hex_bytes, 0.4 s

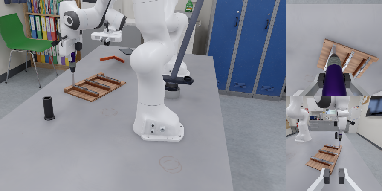R -234 431 1670, -19 11 -98, -98 0 19, 16. L -354 443 1330, 0 100 0, 19 0 98, 35. Camera 632, 2 44 90, 100 -5 0

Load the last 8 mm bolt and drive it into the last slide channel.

800800800800800800CBD800800800800800800FFF
